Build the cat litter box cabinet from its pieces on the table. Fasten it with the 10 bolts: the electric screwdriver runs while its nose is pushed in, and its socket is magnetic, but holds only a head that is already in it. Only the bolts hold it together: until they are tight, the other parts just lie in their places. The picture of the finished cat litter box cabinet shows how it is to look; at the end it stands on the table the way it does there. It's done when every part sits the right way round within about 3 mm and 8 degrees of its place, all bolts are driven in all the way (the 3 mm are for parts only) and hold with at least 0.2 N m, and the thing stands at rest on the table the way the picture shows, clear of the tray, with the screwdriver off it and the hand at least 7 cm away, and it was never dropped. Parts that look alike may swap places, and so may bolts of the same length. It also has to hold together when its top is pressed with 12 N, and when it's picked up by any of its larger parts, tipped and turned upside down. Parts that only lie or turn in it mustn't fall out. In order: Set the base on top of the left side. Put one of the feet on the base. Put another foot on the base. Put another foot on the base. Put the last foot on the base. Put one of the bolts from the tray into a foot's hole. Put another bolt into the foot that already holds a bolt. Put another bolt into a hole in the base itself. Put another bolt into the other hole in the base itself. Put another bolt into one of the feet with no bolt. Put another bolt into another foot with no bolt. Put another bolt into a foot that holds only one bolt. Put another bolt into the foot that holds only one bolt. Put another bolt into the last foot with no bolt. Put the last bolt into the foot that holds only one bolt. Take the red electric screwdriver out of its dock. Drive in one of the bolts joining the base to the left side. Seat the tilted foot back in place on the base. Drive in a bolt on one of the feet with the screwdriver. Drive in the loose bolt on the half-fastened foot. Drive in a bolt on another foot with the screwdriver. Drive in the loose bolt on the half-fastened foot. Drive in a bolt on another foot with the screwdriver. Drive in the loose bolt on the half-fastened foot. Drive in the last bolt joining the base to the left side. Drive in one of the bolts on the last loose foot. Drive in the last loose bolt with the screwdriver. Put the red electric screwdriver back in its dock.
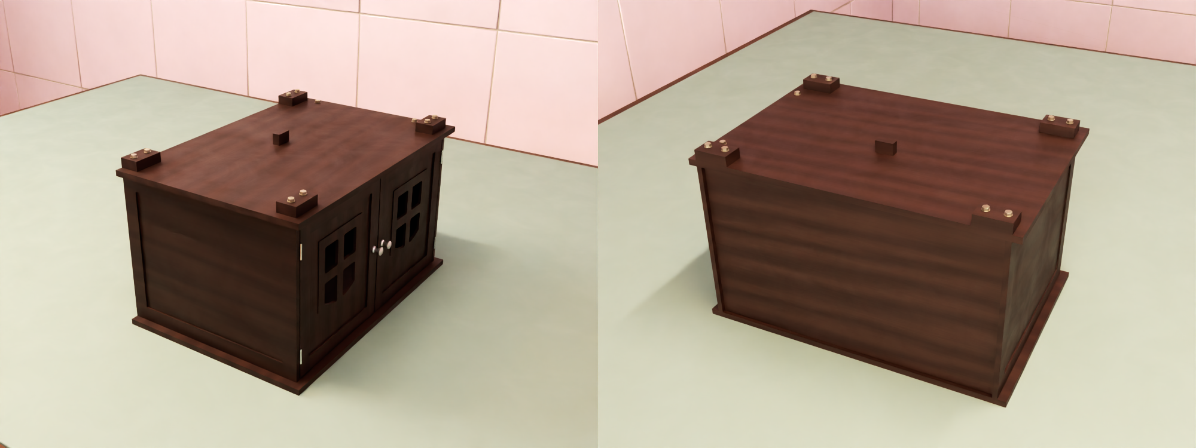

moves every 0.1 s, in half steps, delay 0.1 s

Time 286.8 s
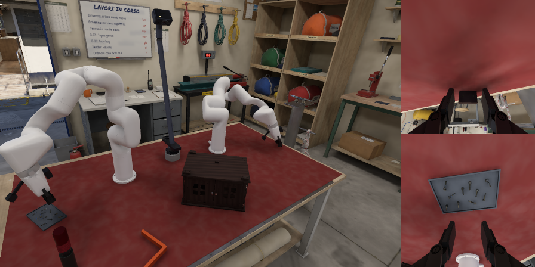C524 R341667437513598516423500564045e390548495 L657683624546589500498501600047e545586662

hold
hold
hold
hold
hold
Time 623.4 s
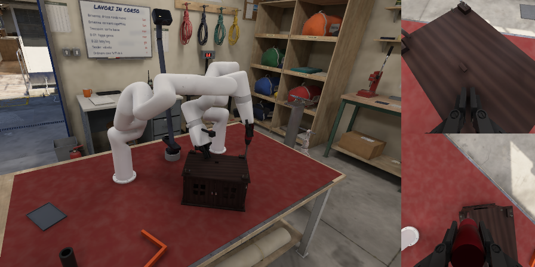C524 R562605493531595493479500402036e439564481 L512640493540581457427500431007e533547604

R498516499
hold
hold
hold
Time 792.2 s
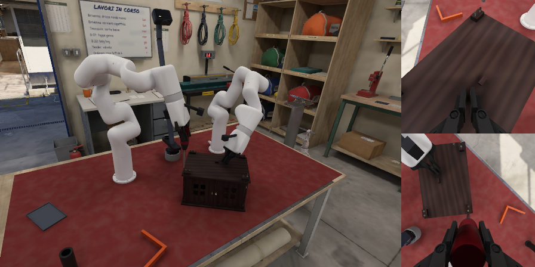C524 R486598461530595493479500402036e377552520 L534640483451580467445501583007e572556601

hold
hold
hold
hold
hold
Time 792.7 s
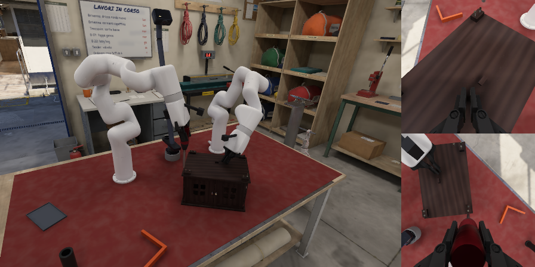C524 R486598461530595493479500402036e377552520 L534640483451580467445501583007e572556601

hold
hold
hold
hold
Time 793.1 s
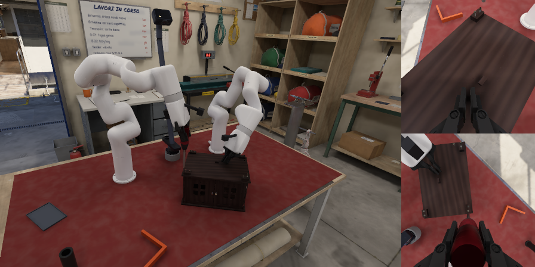C524 R486598461530595493479500402036e377552520 L534640483451580467445501583007e572556601

hold
hold
hold
hold
hold
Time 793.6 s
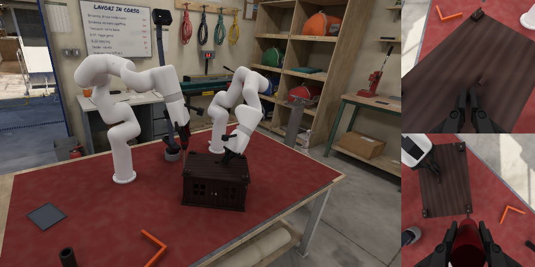C524 R486598461530595493479500402036e377552520 L534640483451580467445501583007e572556601

hold
hold
hold
hold
hold
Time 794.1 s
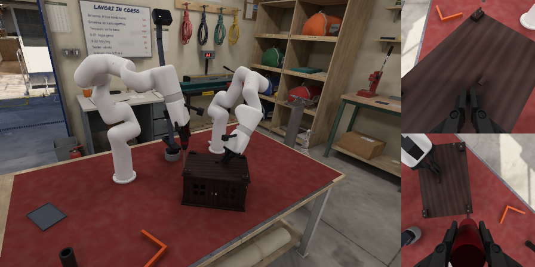C524 R486598461530595493479500402036e377552520 L534640483451580467445501583007e572556601

hold
R503500499
R507504500
R510506499
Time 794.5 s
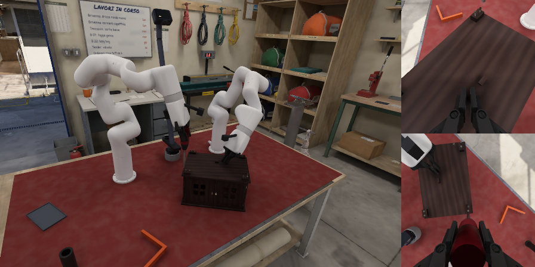C524 R486598460530595493479500402036e377552519 L534640483451580467445501583007e572556601

R510508499
R507508500
R504508501
R500504500
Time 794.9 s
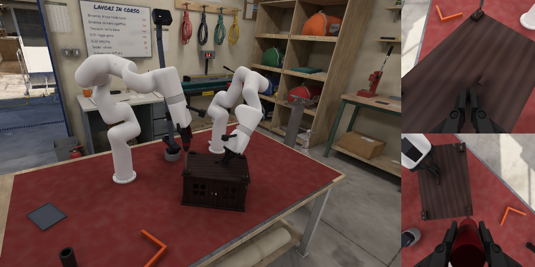C524 R488600460530595494479500402036e378551519 L534640483451580467445501583007e572556601

R498502496
hold
hold
R498502499
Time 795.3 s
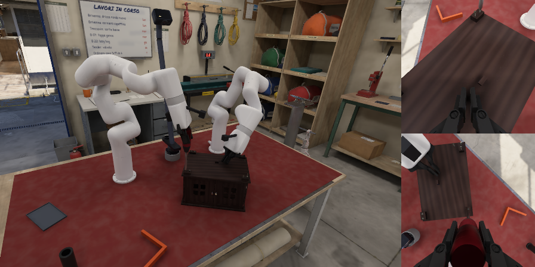C524 R488600460531595494479500402036e378551519 L534640483451580467445501583007e572556601

hold
hold
hold
hold
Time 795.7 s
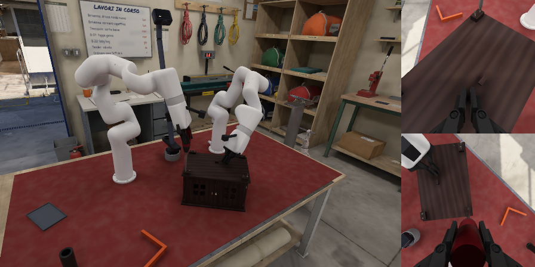C524 R488600460531595494479500402036e378551519 L534640483451580467445501583007e572556601

hold
hold
hold
hold
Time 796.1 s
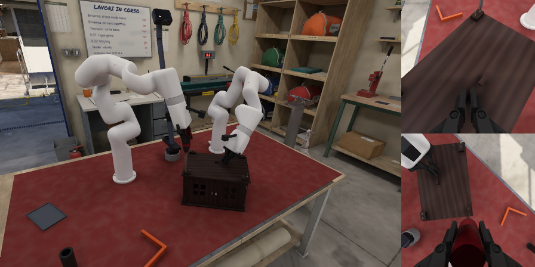C524 R488600460531595494479500402036e378551519 L534640483451580467445501583007e572556601

hold
hold
hold
hold
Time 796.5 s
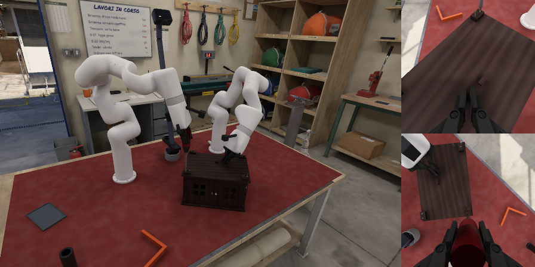C524 R488600460531595494479500402036e378551519 L534640483451580467445501583007e572556601

hold
hold
hold
hold
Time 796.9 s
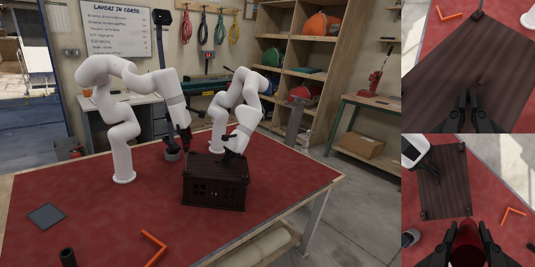C524 R488600460531595494479500402036e378551519 L534640483451580467445501583007e572556601

hold
hold
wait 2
R502502501
R504500501
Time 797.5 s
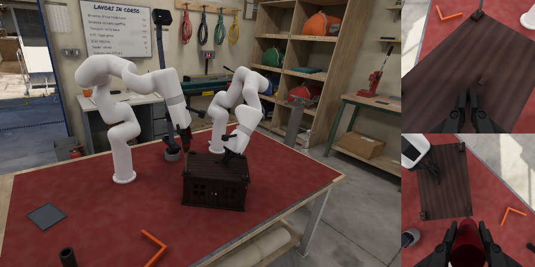C524 R488600460531595494479500402036e378551519 L534640483451580467445501583007e572556601

hold
R502500501
R499500502
hold
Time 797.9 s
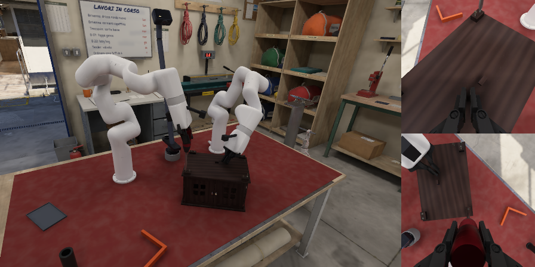C524 R488600460530595493479500402036e378551519 L534640483451580467445501583007e572556601

R499500502
R497500501
hold
R501500498
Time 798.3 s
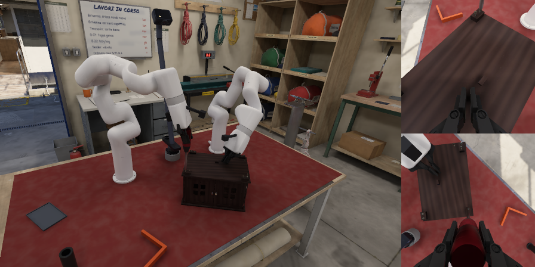C524 R488600460531595493479500402036e378551519 L534640483451580467445501583007e572556601

R499500497
R498500496
R497500498500500500500
hold
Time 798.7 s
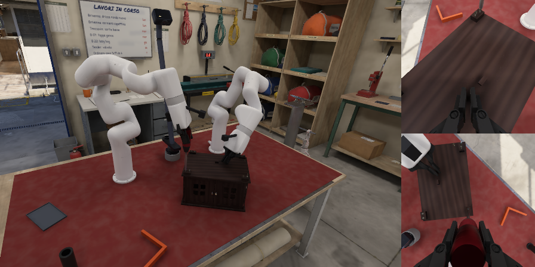C524 R488600460531595494479500402036e378551519 L534640483451580467445501583007e572556601

hold
hold
hold
hold
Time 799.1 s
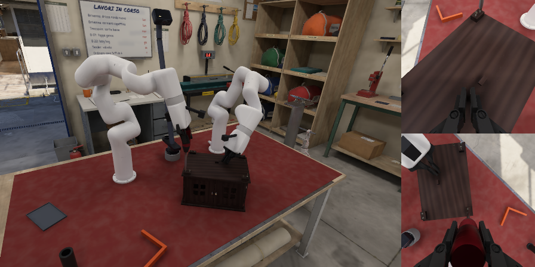C524 R487600460531595494479500402036e377551519 L534640483451580467445501583007e572556601

hold
hold
hold
hold
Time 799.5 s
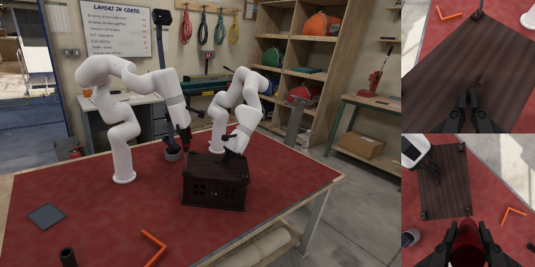C524 R487600460531595494479500402036e377551519 L534640483451580467445501583007e572556601

hold
hold
hold
hold
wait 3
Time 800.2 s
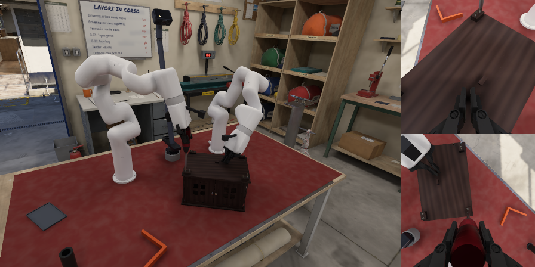C524 R487600460531595494479500402036e377551519 L534640483451580467445501583007e572556601

hold
hold
hold
hold
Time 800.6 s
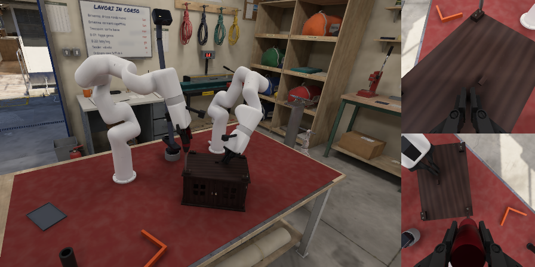C524 R487600460531595494479500402036e377551519 L534640483451580467445501583007e572556601

hold
hold
R500502500
R498508499
R498512499
